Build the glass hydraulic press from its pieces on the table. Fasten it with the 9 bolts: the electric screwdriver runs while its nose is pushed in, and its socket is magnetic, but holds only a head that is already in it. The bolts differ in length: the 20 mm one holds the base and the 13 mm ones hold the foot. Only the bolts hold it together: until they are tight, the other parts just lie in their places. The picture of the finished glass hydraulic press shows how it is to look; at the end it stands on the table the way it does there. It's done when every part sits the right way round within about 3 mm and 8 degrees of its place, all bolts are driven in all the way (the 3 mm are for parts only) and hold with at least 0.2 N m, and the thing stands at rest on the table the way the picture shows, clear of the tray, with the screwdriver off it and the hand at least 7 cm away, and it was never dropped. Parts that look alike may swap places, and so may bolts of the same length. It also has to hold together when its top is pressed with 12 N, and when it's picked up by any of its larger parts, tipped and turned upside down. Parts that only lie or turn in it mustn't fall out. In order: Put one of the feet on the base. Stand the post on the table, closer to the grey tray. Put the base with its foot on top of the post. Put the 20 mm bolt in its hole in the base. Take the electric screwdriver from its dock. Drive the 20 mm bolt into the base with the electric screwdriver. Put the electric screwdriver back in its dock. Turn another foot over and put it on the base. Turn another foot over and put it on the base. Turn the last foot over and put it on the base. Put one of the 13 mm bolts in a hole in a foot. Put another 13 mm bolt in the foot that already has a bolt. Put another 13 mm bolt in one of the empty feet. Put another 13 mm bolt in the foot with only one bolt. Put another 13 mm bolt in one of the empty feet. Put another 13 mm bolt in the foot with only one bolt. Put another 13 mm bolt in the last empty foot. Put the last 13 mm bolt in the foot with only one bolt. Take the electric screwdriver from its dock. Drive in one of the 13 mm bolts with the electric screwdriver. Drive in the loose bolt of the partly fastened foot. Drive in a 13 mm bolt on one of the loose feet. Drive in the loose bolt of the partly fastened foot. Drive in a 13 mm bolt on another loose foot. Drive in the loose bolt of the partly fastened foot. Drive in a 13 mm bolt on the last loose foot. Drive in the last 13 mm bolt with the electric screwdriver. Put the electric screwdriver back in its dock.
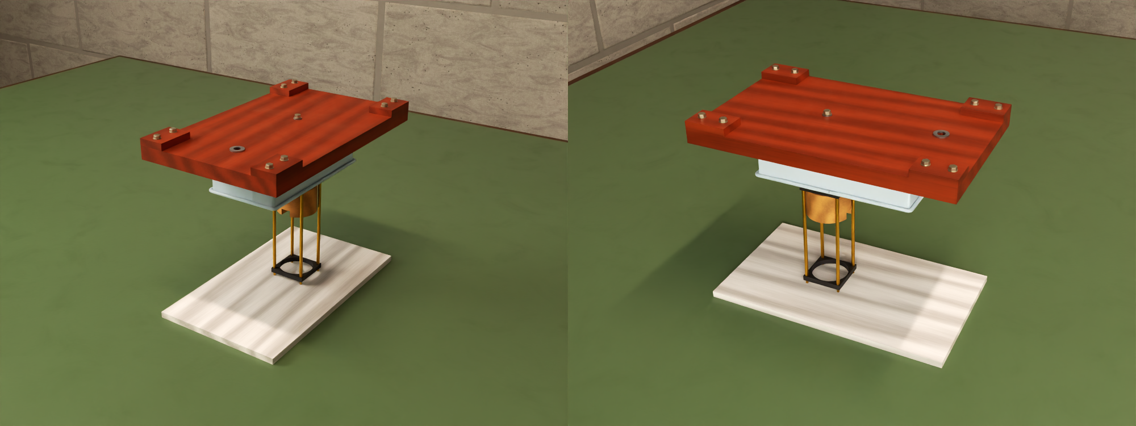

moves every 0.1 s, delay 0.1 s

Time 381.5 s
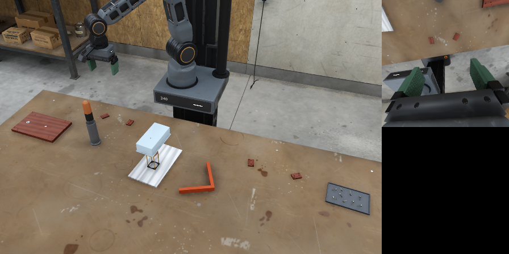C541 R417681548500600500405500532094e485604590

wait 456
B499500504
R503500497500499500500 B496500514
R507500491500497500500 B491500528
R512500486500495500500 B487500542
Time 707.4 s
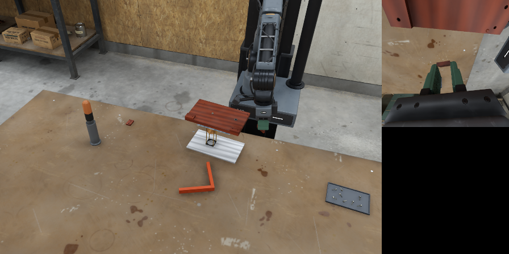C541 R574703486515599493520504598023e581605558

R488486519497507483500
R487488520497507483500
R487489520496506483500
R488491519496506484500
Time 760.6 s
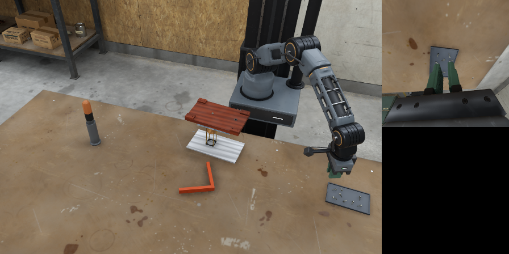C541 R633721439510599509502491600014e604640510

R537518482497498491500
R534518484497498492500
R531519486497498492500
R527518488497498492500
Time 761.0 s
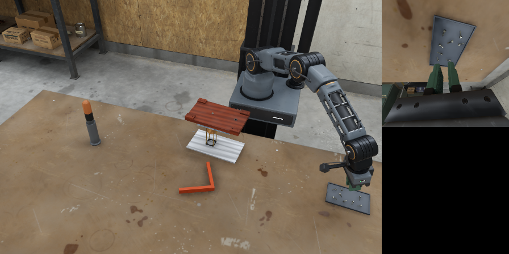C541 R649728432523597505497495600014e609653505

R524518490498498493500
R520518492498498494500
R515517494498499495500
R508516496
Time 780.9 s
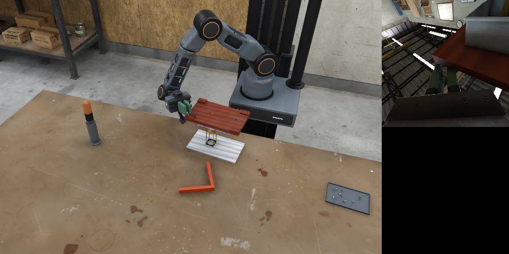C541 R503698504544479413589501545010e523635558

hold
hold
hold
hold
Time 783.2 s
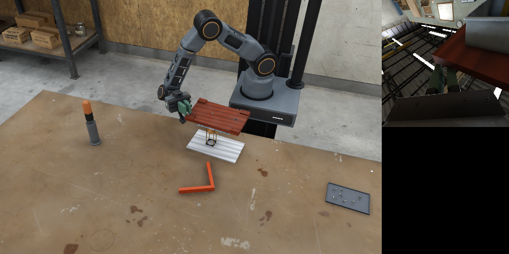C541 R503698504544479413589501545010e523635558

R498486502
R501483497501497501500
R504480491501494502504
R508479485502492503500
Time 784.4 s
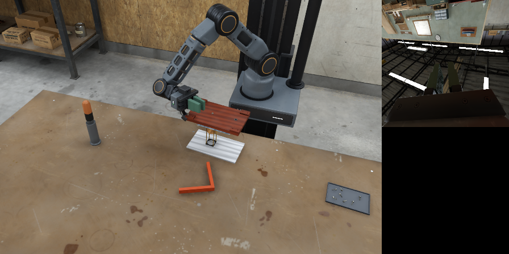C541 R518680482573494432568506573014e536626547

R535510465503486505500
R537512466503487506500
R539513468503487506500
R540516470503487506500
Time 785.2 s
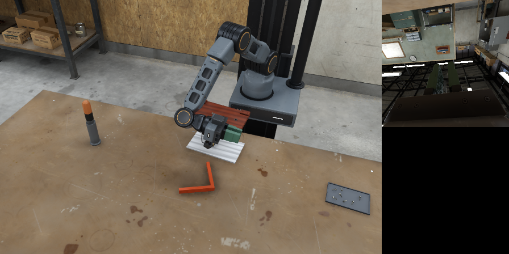C541 R551691455594512467532507594014e546634524

R545518477502488507500
R546519479502489506500
R546520481502489506500
R546520483501489506500
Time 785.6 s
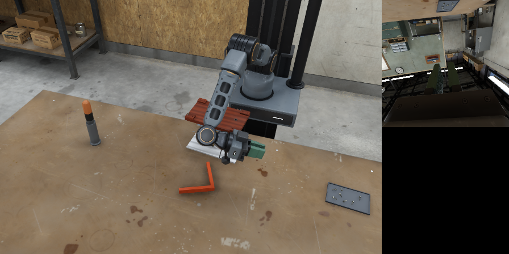C541 R570699445596522484515506599014e554640514

R546520484501490506500
R548520486501490506500
R548520488501490506500
R548521489501491506500
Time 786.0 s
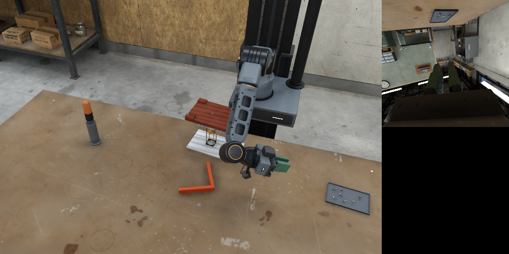C541 R590708438595530501498505600014e563647506

R548521490501492506500
R548520492500492506500
R548520494500492506500
R547521495500493506500
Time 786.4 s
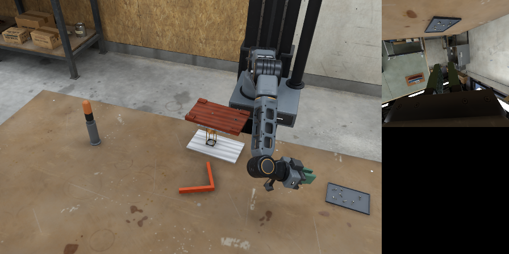C541 R611717434591538514484503599014e575656500

R545521496500493505500
R543520498499494505500
R540520499499495505500
R536518500499495504500
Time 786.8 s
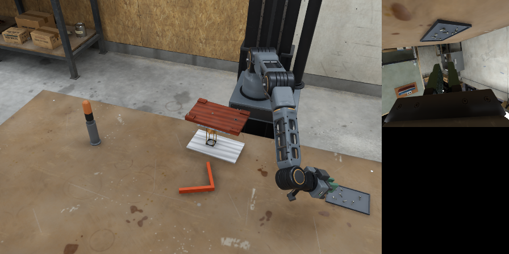C541 R631726432586546523473501596014e586665496

R532518500500496503500
R526518501500497503500
R518517501499498502500
R509515501
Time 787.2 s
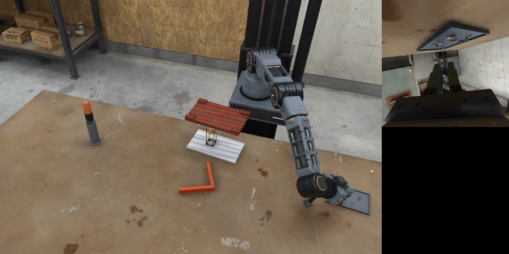C541 R644733432581551529467500594014e594676496

R503514500500500500500
R501512500
R500509500
R500504500
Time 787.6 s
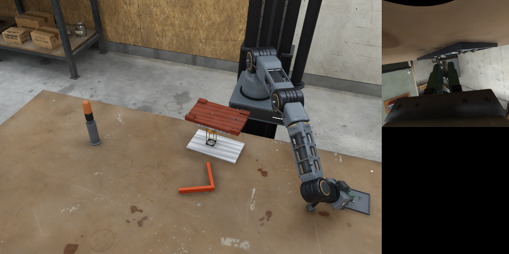C541 R647740432581551529466500594014e595682496

hold
hold
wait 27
R500501500
R499503501
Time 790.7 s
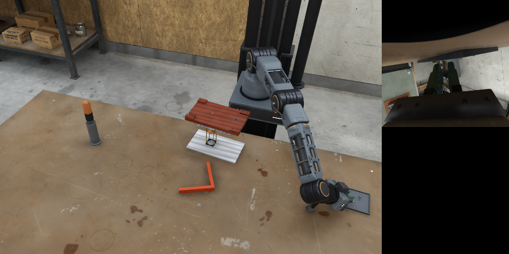C541 R647741432581551529466500594014e595683496

R499506501
R500506500
R500505500
hold
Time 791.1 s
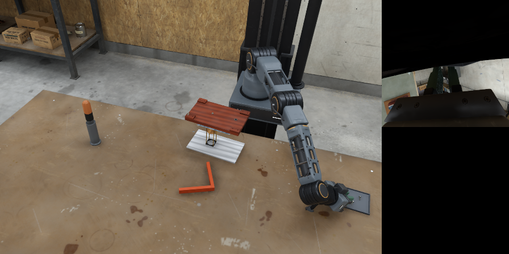C541 R647743432581551529466500594014e595685496

hold
R500501500500500500486
hold
hold
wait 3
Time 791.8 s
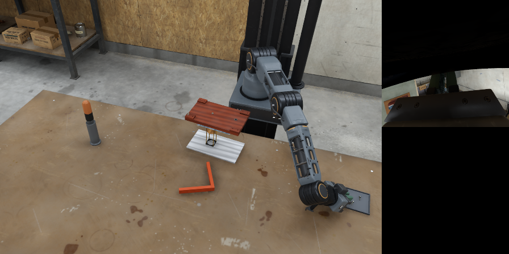C541 R647743432581551529466500594006e595686496

hold
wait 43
R500499500
R500496500
R500491500
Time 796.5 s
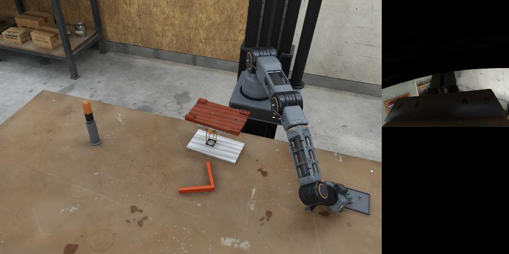C541 R647743432581551529466500594006e595685496

R498489500
R491487501499499501500
R483487503498499503500
R476486503496499505500
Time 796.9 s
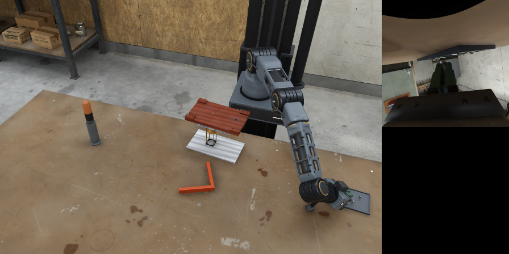C541 R645739432580552529466500594006e594680495

R470487504496499506500
R465487506495498506500
R462487507494498507500
R458486508494498508500
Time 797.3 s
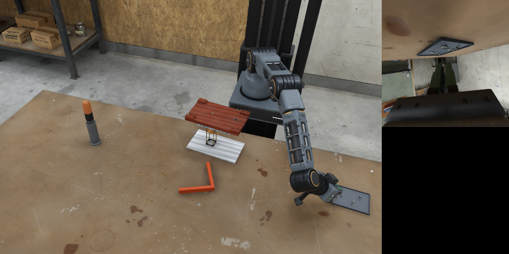C541 R633733434576559526465504593006e590665497

R455486509494498509500
R453486510493498509500
R452485511493498509500
R452485512493499509500
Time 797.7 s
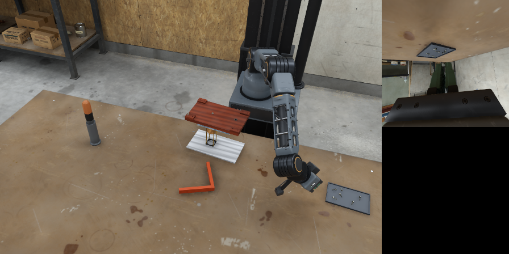C541 R614727438567571522462508592006e582651501

R451485512493499510500
R450484513493498510500
R450484514493498510500
R450484515492499510500
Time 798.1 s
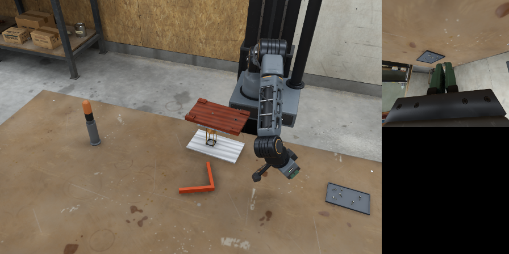C541 R594721444557581515459513590006e575638509

R450484516492499510500
R450483517493499510500
R450483517493499511500
R451483519493500511500
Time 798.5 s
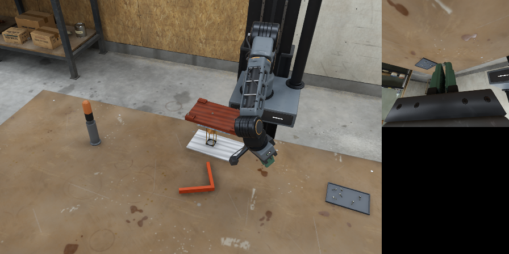C541 R573714451545589506455517588006e569627519

R452483521493500511500
R453483523494499511500
R454484525494499511500
R456485528494500511500
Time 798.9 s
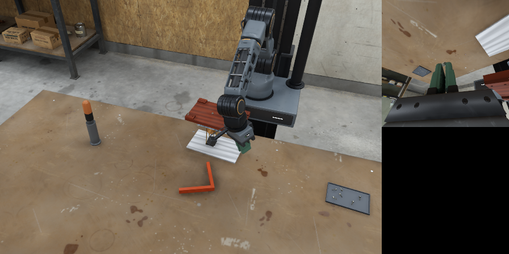C541 R552707460530595496452518586006e566619530

R457485530494500511500
R460486531495500512500
R462486533495500512500
R466487535495499511500
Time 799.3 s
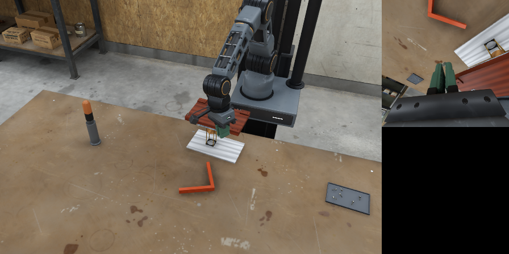C541 R534701472514598488448518584006e565612542

R468489536495499511500
R472491534496500511500
R475492534497501510500
R478495532497501509500
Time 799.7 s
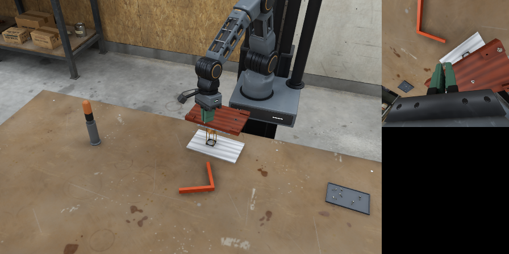C541 R521696487499598481445516582006e569607555

R481498530497500509500
R485502524497500508500
R489505518498500506500
R494510510
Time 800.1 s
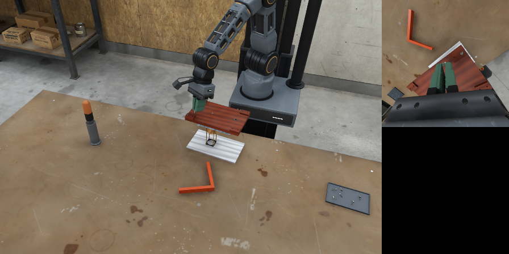C541 R513695500486596476443512582006e573605563

R498512503
R500511500
R500508500
hold
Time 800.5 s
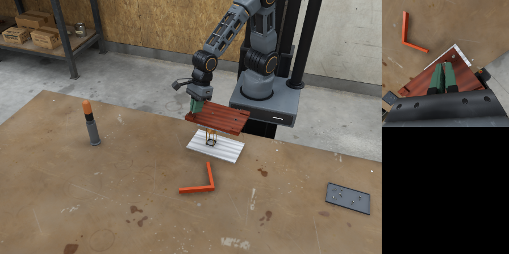C541 R511699503484596476443511581006e572605562

hold
hold
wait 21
R500501500
R501503500
